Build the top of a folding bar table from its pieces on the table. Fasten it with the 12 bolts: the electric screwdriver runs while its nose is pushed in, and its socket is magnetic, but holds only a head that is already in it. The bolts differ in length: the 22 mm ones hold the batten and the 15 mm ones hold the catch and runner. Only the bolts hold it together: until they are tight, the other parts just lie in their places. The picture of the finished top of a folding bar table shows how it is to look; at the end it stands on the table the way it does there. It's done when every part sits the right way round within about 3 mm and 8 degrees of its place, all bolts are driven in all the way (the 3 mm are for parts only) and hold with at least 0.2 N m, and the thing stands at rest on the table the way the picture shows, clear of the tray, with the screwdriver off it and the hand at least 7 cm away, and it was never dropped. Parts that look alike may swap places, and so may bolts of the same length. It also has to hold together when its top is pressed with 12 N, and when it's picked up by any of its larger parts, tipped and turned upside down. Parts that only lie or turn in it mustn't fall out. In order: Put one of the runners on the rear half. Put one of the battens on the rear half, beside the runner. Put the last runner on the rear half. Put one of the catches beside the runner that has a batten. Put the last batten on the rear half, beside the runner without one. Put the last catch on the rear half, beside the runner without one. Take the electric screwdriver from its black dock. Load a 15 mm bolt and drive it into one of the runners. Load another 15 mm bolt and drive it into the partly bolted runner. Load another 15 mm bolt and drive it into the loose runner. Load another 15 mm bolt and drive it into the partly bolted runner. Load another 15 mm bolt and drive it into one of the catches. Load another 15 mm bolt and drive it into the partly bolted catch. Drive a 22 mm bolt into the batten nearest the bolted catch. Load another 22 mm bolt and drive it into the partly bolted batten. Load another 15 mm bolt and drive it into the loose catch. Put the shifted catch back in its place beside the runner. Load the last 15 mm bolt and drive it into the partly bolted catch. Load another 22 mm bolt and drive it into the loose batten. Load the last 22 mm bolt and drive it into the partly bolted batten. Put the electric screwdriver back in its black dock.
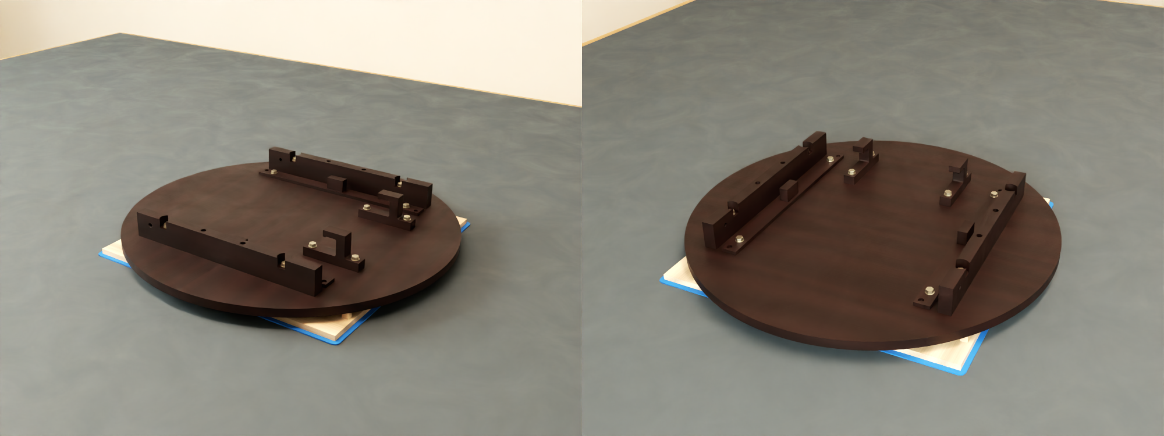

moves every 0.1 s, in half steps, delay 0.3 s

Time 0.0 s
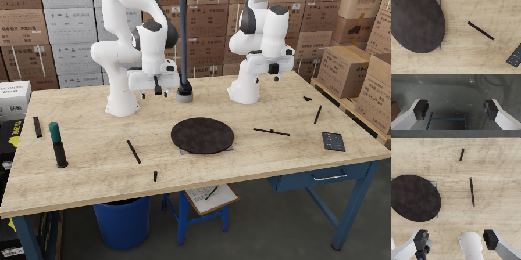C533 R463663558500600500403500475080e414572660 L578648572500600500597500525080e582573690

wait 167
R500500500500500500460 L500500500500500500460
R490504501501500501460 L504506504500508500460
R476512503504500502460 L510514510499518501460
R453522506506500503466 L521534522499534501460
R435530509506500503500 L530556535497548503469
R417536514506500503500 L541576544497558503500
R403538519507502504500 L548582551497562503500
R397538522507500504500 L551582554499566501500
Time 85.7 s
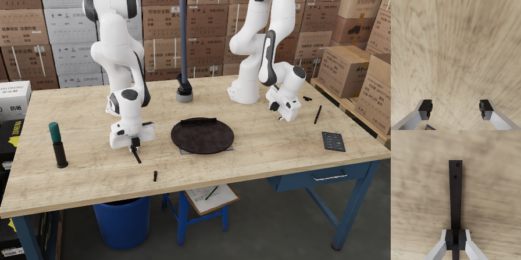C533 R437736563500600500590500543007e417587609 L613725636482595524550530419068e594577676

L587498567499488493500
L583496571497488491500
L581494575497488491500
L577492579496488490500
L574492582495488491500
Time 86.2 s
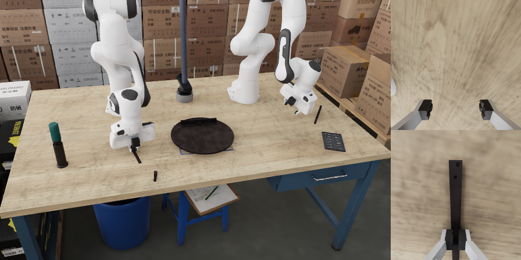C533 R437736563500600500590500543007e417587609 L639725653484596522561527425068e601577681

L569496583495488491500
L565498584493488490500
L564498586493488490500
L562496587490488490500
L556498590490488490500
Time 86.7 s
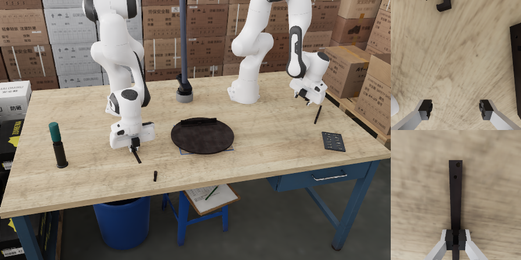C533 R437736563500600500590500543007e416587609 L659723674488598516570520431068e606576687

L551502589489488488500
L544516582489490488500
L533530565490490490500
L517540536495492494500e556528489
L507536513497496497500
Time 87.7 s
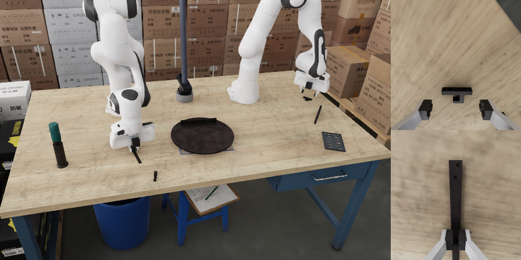C533 R437736563500600500590500543007e417587609 L678730706499600500581500442068e623584691

hold
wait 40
R500494500 L500504500
R499482499500502500500 L499514499
R503466497499508499500 L499522499
R514456500499520499500 L499522499
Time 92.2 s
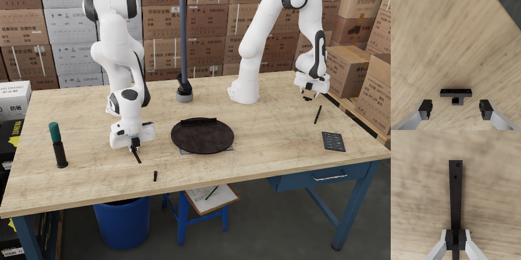C533 R437736563500600500590500543007e417587609 L678731706500600500581500442068e624584690

R535452505501534499500 L501518499
R565452513501548499500 L501512499
R589458518500558497500 L501508499
R600468519500560497500 L500506500
R603476516503560497500 L499504501500500500460
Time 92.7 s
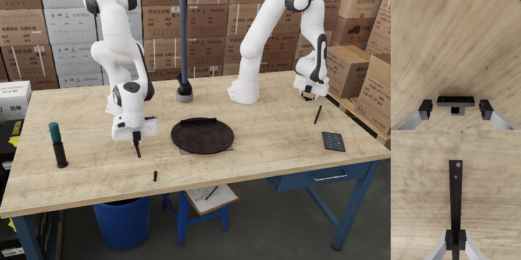C533 R442726564501600500597499525007e415582617 L678735706500600500581500442068e629587690

R604480515503558497500 L499502501500500500460
R604484515501558499500 L500500500500500500460
R600490516501560499500 L500500500500500500460
R600492519501560499500 L500500500500500500490
R601492517500558497500e542512501 L500500500500500500490
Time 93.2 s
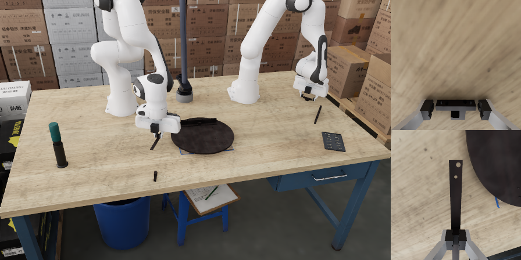C533 R468719568502600500595498470007e423579625 L678737706500600500581500442056e630588690

R606494516501556499500 L500500500500500500490
R608498516500556500500
R607504518501556501500
R606510516501556501500
R593520512500552503500
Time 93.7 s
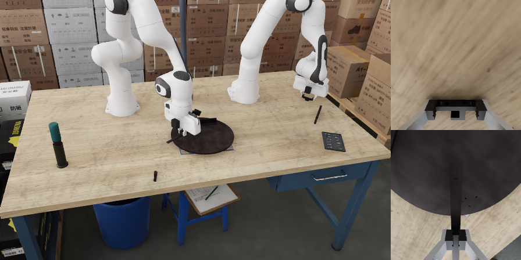C533 R495717573503600500566499425007e434582625 L678737706500600500581500442053e630588690

R570534508499546501500
R545544504499534501500
R521546502500520500500
R506538500
R499524499
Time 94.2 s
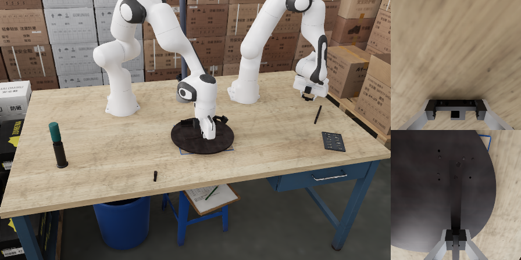C533 R518722576500600500524500403007e448590623 L678737706500600500581500442053e630588690

R497512500499500499500
hold
R499502501
hold
hold
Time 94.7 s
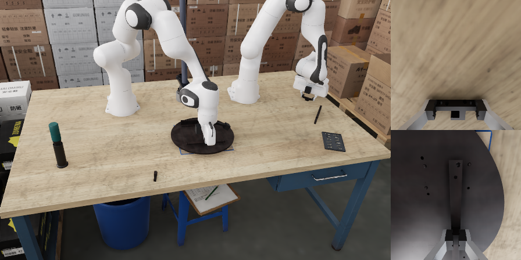C533 R520729576500600500518500402007e453595620 L678737706500600500581500442053e630588690

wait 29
R501502499
R503504500
R503506500
R500506500
R500506500
R499504501
R499506501
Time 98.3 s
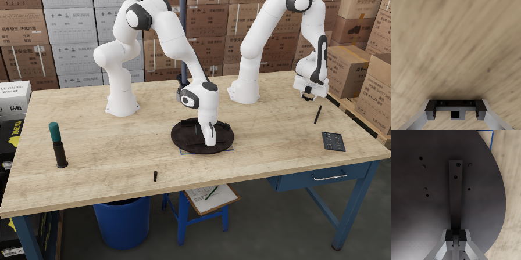C533 R520730576500600500518500402007e454596620 L678737706500600500581500442053e630588690

hold
R500506500
hold
hold
R499504499
hold
